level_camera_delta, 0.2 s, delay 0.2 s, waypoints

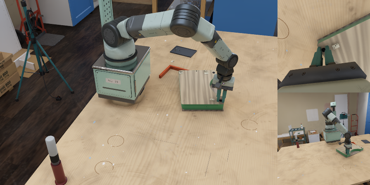R 356 935 1220, -1 100 1, -94 -1 34, 14. Camera 1749, -3 58 81, 100 5 0

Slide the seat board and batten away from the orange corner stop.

R502500498499500499486
